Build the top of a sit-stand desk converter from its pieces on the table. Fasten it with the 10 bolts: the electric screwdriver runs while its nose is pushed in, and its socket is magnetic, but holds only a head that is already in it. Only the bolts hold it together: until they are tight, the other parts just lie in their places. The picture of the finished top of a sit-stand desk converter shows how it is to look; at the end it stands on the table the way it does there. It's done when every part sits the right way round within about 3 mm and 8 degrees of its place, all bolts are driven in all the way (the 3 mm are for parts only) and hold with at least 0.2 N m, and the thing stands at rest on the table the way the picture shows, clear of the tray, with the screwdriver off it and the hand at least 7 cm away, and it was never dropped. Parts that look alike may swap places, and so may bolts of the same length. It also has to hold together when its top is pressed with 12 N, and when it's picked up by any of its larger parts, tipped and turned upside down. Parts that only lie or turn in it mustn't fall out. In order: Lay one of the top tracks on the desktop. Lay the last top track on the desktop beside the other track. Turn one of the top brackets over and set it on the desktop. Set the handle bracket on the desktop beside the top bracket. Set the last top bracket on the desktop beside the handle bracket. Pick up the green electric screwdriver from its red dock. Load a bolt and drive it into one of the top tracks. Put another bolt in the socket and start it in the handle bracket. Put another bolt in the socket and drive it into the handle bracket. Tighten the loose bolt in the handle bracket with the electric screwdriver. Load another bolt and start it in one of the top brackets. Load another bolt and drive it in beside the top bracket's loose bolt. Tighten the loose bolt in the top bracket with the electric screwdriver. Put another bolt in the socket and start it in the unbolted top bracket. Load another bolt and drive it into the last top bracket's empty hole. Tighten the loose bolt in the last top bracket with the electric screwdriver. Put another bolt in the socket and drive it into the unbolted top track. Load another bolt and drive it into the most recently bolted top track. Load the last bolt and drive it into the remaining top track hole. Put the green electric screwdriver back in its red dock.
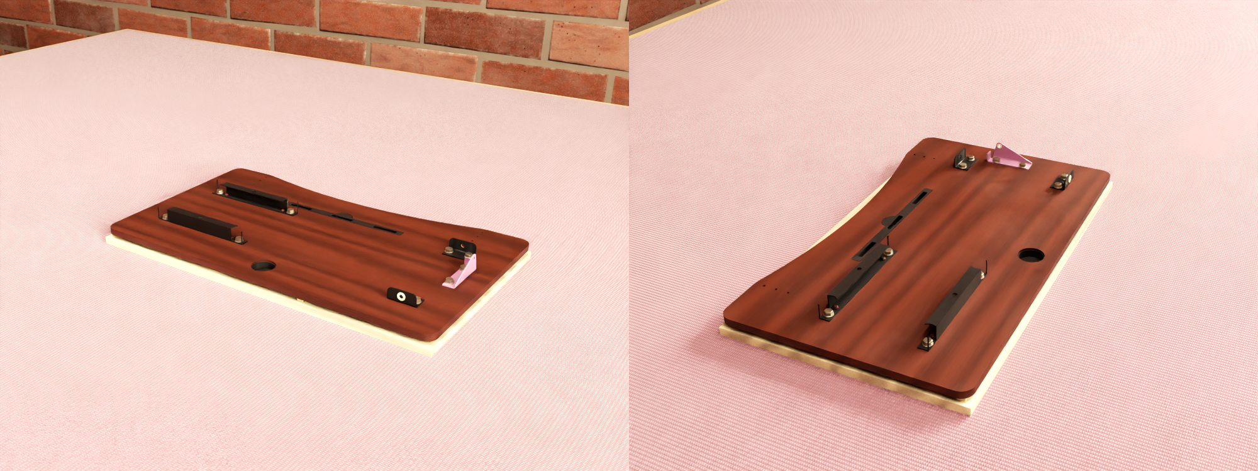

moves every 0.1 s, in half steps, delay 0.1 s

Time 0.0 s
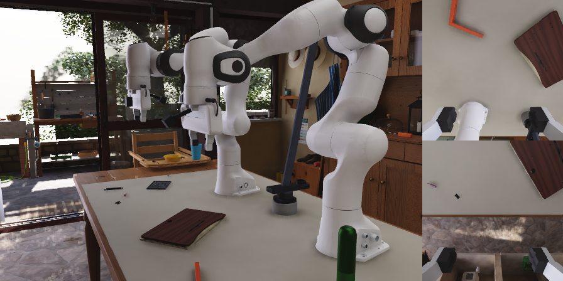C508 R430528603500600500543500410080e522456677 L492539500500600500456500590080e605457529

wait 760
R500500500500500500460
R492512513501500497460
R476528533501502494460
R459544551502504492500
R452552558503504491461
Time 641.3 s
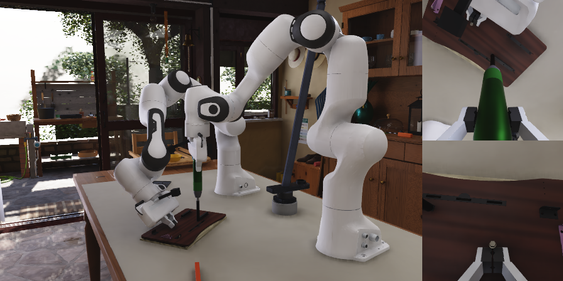C508 R467615554569568476467500406002e454498648 L486570570499600499480500598033e579459526

L501484502
R501506502 L501476502
L500470500
L499450498
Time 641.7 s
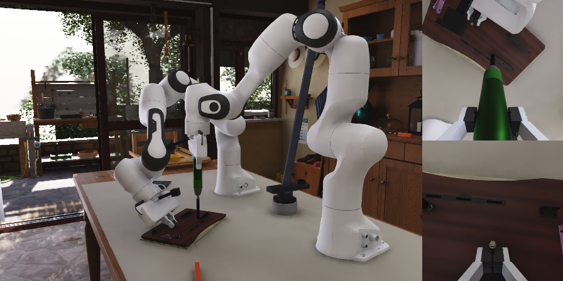C508 R466615554569568476467500406002e454498648 L486566570499600499481500598033e583458528

L499428498
R501494502e497498507 L493412497
R499480503 L489410491
R495464503499500498500 L475424476
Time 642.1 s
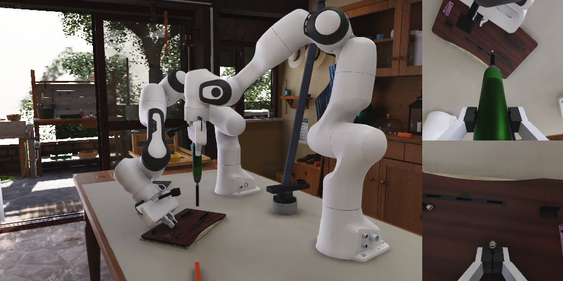C508 R467614554569568476467500406002e454498649 L485551569498600499481500598033e593458532

R492454506497500492500 L458444458502500499500
R499458510495500482500 L454466452
R518468512491500472500 L463482462502498499500
R529476512488500467500 L478492478
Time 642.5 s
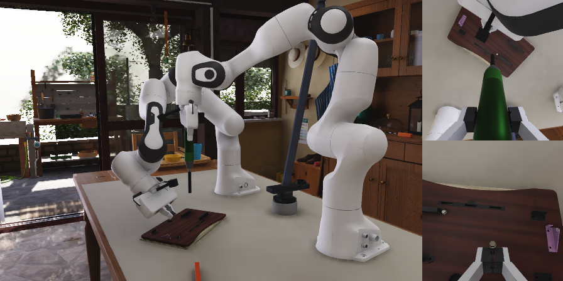C508 R466605555574562474467500406002e454495654 L478540561499600500481499598033e589457529

R531476511489500464500
R528476510489500464500
R528476510487500466500
R524480511488500472500
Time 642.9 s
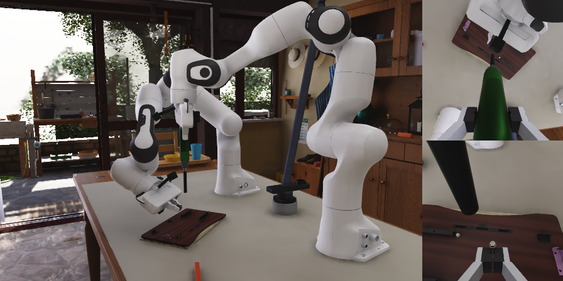C508 R472600558587540469467500406002e448501661 L476540559499600500480499598033e588457529

R519484507493500478500
R509490503496500486500
hold
hold
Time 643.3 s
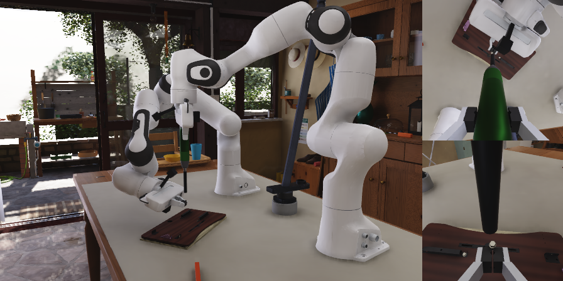C508 R476597559591526468466500406002e446504663 L476540559499600500480500598033e588457529

hold
hold
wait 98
R500498500 L500498500500504500500
R498492501 L500498500500516500500
